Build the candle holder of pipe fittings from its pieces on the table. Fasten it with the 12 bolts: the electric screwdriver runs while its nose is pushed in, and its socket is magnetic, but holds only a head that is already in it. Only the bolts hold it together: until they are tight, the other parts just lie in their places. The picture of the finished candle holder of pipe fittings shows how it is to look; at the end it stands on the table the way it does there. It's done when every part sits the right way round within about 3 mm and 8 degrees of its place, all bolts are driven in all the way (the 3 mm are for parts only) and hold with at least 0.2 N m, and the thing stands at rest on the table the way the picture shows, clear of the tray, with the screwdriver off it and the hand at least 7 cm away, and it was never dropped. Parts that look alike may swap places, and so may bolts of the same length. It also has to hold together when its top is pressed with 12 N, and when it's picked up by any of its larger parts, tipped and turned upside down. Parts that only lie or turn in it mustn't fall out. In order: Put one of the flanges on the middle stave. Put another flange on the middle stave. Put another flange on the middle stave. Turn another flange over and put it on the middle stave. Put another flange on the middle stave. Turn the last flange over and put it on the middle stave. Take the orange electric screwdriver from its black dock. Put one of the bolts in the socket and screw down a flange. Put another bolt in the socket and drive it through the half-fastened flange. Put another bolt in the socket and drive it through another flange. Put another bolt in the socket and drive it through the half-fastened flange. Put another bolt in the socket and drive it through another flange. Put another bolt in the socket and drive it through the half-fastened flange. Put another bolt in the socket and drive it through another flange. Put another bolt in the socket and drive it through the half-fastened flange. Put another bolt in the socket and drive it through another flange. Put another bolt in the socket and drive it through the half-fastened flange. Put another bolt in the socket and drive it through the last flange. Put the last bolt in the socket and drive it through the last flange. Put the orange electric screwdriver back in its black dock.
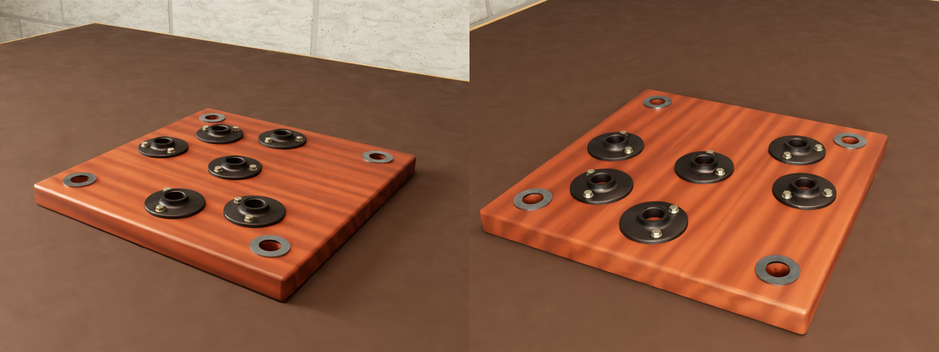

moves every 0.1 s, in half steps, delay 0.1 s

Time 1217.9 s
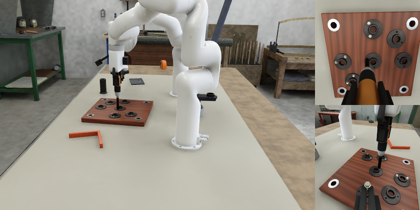C520 R448607646525537411404499473003e499521654 L449601600499600501515499599031e521504530

R500488496
hold
L504510500
R500500500 L502500500
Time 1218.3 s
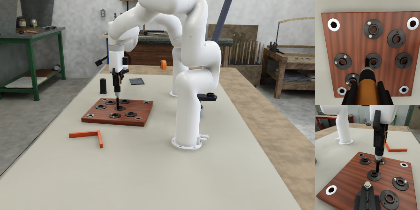C520 R448605645523536410403500475003e501519654 L449601600499600501515499599031e521504530

L502494500
L500492500
L500484500
L500474502
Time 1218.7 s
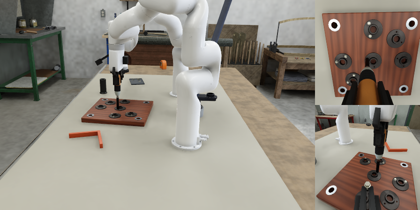C520 R448605645524536410403500475003e501519654 L449600600499600501515499599031e521504529

L500468502
L500472500
L498474500
L500480500
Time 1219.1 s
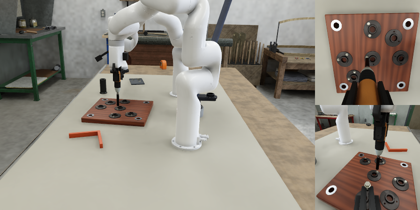C520 R448605645524536410403500475003e501519654 L449594600499600501515499599031e522503528

L502490500
hold
hold
hold
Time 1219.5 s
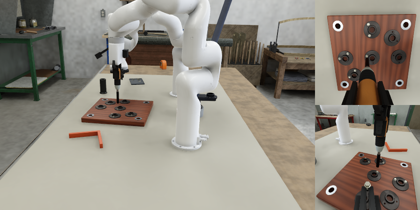C520 R448605645524536410403500475003e501519654 L449592600500600501515499599031e523503527

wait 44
Re501496508
Re509474541
Re515460571
Re518460578
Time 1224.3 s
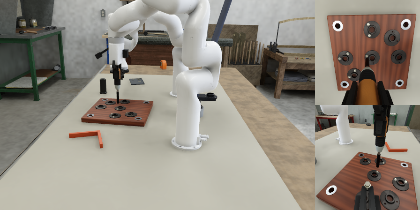C520 R448605644524535409403500475003e502517658 L449592600500600501515499599031e523503527

R500500500502500500500e519468574
Re516476566
Re515482555
R500498500e514488547
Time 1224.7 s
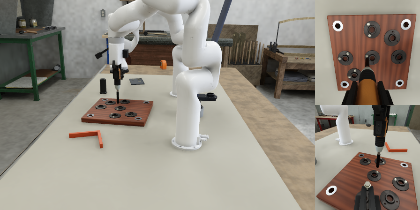C520 R448605645524535409403501475003e505511674 L449592600500600501515499599031e523503527

Re511490539
hold
hold
hold
